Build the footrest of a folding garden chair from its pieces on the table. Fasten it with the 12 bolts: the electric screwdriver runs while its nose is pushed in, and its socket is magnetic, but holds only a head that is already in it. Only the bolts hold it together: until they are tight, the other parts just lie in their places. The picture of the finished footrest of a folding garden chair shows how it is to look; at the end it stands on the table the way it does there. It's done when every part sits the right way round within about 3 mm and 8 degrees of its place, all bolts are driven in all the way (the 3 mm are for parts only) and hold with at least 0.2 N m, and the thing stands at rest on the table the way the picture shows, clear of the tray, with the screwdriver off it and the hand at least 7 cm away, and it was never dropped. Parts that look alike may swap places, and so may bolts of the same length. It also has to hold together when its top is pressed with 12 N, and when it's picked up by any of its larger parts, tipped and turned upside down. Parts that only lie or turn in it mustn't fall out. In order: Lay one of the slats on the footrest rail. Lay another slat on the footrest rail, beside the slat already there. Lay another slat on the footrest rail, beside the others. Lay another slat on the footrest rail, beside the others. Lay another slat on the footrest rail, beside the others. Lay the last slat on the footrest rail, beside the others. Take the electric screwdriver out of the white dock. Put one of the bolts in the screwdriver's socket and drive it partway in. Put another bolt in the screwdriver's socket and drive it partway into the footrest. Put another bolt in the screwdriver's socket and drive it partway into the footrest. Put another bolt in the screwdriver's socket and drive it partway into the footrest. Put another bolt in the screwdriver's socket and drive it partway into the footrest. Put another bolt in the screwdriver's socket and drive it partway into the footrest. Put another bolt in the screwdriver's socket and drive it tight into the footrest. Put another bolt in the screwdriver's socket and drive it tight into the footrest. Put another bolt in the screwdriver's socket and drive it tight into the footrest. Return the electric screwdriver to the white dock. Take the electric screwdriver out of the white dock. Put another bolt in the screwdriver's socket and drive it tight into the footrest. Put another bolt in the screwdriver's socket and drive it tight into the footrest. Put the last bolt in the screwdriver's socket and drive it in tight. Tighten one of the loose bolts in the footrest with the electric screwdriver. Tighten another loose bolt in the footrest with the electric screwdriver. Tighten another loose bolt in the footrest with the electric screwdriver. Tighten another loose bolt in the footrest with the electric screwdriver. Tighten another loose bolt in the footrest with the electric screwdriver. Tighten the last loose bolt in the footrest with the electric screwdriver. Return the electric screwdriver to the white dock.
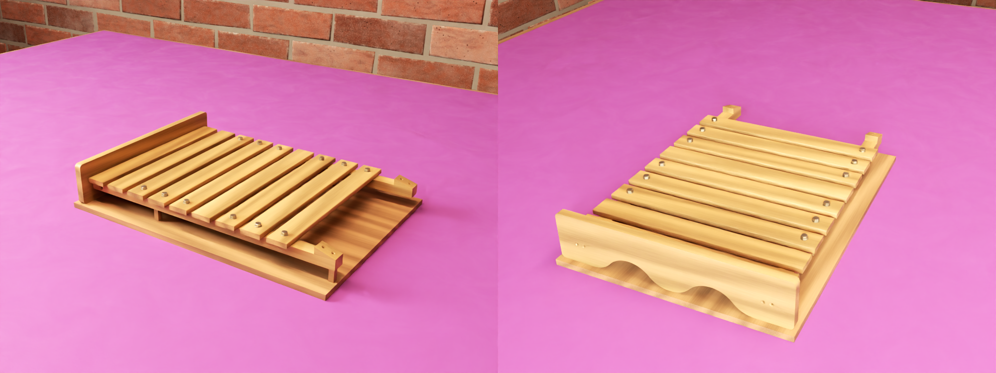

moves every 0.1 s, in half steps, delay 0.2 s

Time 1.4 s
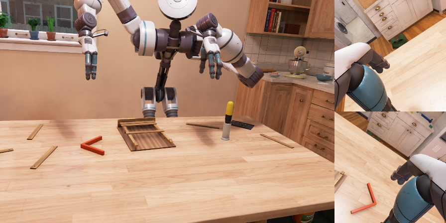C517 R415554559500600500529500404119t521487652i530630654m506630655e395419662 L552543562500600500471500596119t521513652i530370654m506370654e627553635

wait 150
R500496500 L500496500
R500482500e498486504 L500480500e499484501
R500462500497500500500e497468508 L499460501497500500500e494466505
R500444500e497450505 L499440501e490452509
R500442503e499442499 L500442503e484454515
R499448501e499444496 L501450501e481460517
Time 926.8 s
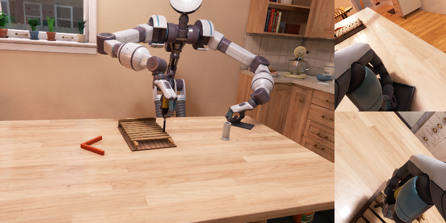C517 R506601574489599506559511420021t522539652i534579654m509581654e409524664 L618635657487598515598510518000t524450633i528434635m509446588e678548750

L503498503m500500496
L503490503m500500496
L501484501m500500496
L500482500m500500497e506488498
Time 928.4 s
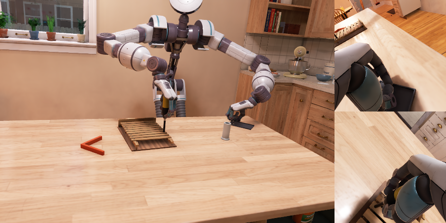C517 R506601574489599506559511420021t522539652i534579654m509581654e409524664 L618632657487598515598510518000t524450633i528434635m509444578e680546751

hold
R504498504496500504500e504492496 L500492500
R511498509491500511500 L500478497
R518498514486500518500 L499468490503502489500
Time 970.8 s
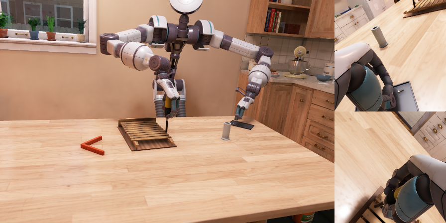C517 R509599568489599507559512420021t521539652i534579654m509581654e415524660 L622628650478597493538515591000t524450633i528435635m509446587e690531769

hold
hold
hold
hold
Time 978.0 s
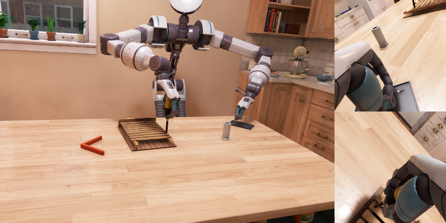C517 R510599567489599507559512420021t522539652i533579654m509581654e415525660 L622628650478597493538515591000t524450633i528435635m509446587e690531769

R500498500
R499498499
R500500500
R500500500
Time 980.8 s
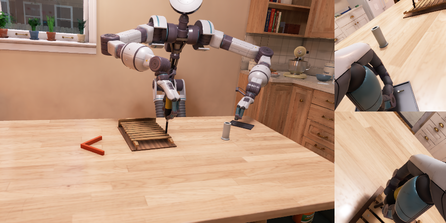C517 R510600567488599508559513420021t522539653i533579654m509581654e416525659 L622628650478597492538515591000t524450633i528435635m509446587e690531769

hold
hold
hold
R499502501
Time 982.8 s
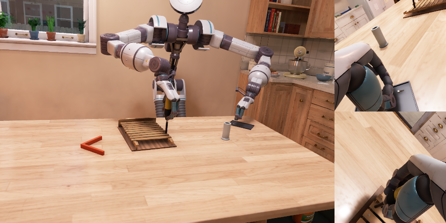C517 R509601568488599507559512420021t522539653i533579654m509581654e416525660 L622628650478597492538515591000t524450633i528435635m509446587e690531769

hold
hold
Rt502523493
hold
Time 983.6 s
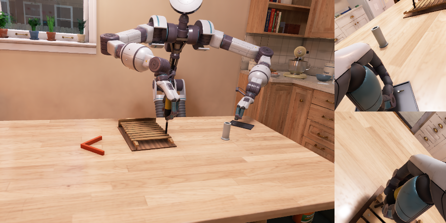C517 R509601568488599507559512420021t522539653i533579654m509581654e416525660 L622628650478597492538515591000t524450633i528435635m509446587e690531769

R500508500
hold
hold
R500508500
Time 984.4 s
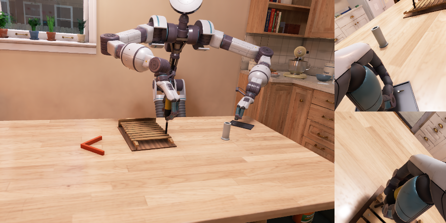C517 R509601568488599507559512420021t522539653i533579654m509581654e416525660 L622628650478597492538515591000t524450633i528435635m509446587e690531769

hold
hold
R500508500
Rm499487495
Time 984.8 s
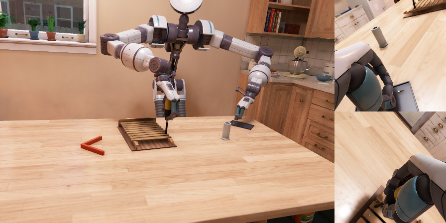C517 R509601568488599507559512420021t522539653i533579654m509581654e416525660 L622628650478597492538515591000t524450633i528435635m509446587e690531769

hold
R500508500
R500510500
hold
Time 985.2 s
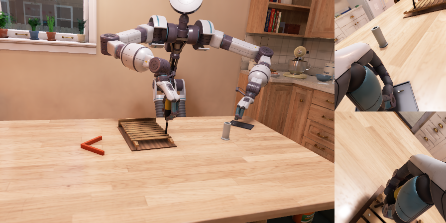C517 R509601568488599507559512420021t522539653i533579654m509581654e416525660 L622628650478597492538515591000t524450633i528435635m509446587e690531769

hold
R499508499
hold
hold
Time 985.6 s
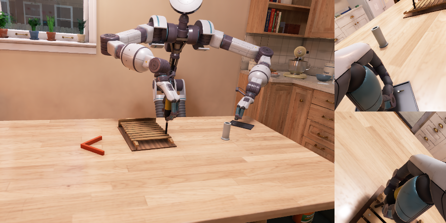C517 R509602568488599507559512420020t522539653i533579654m509581654e416525660 L622628650478597492538516591000t524450633i528435635m509446587e690531769

hold
hold
hold
hold
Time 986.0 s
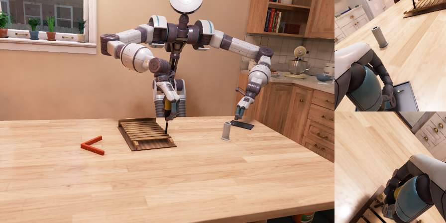C517 R509602567489599507559512420020t522539653i533579654m509581654e416525660 L622628650478597492538516591000t524450633i528435635m509446587e690531769

R499506499t507523492
Rt505524492
hold
hold
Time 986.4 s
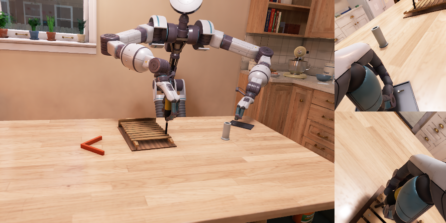C517 R509602567489599507559512420021t520538652i533578654m509581654e416525660 L622628650478597492538516591000t524450633i528435635m509446587e690531769

hold
hold
Rt504523492
hold
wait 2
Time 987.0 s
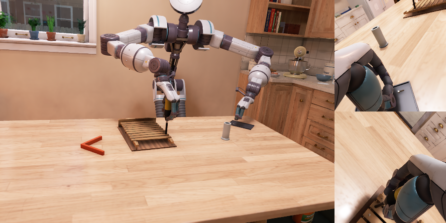C517 R509602567489599507559512420021t520539652i533578654m509581654e416525660 L622628650478597492538516591000t524450633i528435635m509446587e690531769

R500504500t504523492
R500500500
R500498500
R500496500
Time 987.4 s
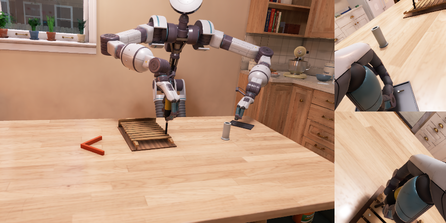C517 R509601567489599507559512420021t521539652i533578654m509581654e416525660 L622628650478597492538515591000t524450633i528435635m509446587e690531769

hold
hold
Ri499493498
hold
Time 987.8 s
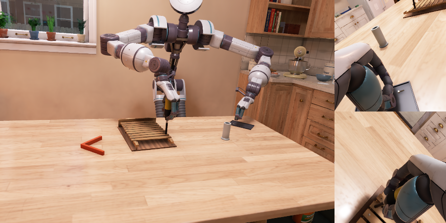C517 R509601567488599507559512420021t521539652i533579654m509581654e415525660 L622628650478597493538515591000t524450633i528435635m509446587e690531769

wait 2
Rt504523493
R500498500
hold
Rt504523492
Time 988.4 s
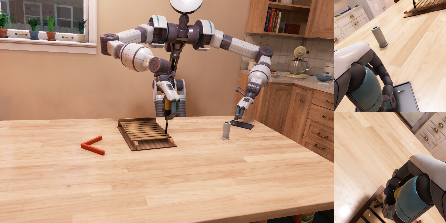C517 R509601567488599507559512420021t522539652i534578654m509581654e416525660 L622628650478597492538515591000t524450633i528435635m509446587e690531769

hold
hold
hold
hold
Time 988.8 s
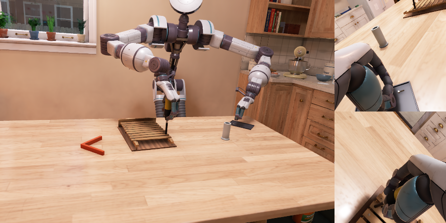C517 R509601567488599507559512420021t522539653i534579654m509581654e416525660 L622628650478597492538515591000t524450633i528435635m509446587e690531769

hold
hold
hold
hold
hold
hold
Rt503523492
hold
hold
hold
hold
hold
Ri498492497
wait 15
Rt502523492
hold
hold
hold
Ri499492498
hold
hold
hold
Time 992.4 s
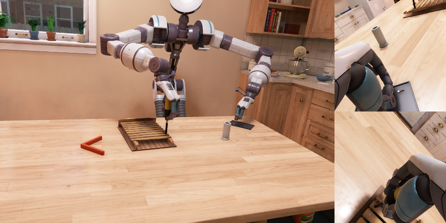C517 R509601567489599507559513420021t522539653i533579654m509581654e416525660 L622628650478597493538515591000t524450633i528435635m509446587e690531769

hold
hold
hold
hold
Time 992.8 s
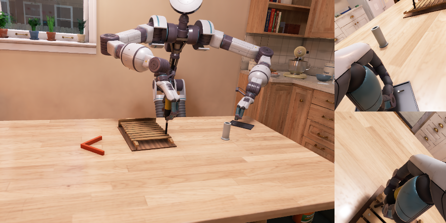C517 R509601567488599507559513420021t522539653i533579654m509581654e416525660 L622628650478597493538515591000t524450633i528435635m509446587e690531769

hold
hold
hold
hold
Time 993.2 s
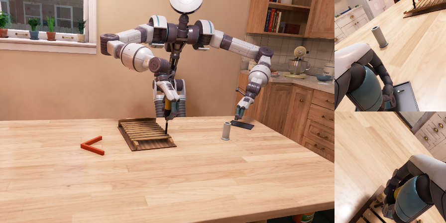C517 R509601567488599507559513420021t522539653i533579654m509581654e416525660 L622628650478597493538515591000t524450633i528435635m509446587e690531769

hold
hold
hold
hold
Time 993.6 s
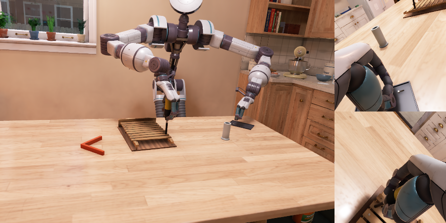C517 R509601567488599507559512420021t522539653i533579654m509581654e416525660 L622628650478597493538515591000t524450633i528435635m509446587e690531769

hold
hold
hold
hold
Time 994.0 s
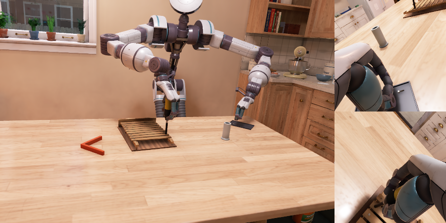C517 R509601567488599507559512420021t522539653i533579654m509581654e416525660 L622628650478597493538515591000t524450633i528435635m509446587e690531769

hold
hold
hold
hold
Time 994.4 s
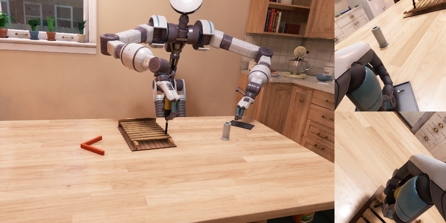C517 R509601567488599507559512420021t522539653i533579654m509581654e416525660 L622628650478597493538515591000t524450633i528435635m509446587e690531769

hold
hold
hold
hold
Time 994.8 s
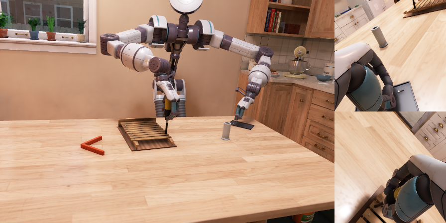C517 R509601567488599507559512420021t522539653i533579654m509581654e416525660 L622628650478597493538515591000t524450633i528435635m509446587e690531769

hold
hold
hold
hold
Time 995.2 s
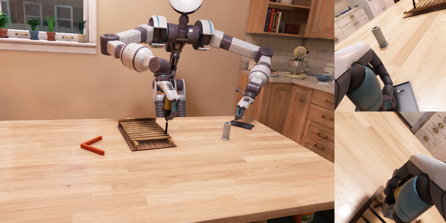C517 R509601567488599507559512420021t522539653i533579654m509581654e416525660 L622628650478597493538515591000t524450633i528435635m509446587e690531769

hold
hold
hold
hold
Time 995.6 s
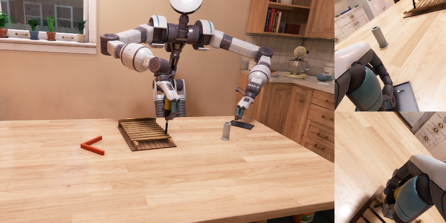C517 R509601567488599507559512420021t522539653i533579654m509581654e416525660 L622628650478597493538515591000t524450633i528435635m509446587e690531769

hold
hold
hold
hold
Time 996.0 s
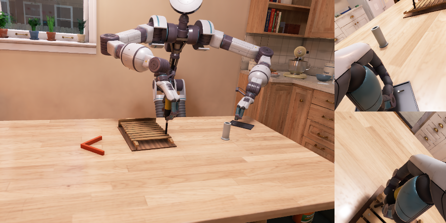C517 R509601567488599507559512420021t522539653i533579654m509581654e416525660 L622628650478597493538515591000t524450633i528435635m509446587e690531769

hold
hold
hold
hold
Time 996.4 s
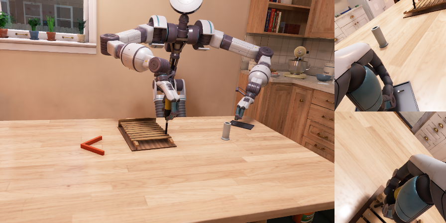C517 R509601567488599507559512420021t522539653i533579654m509581654e416525660 L622628650478597493538515591000t524450633i528435635m509446587e690531769

hold
hold
hold
hold
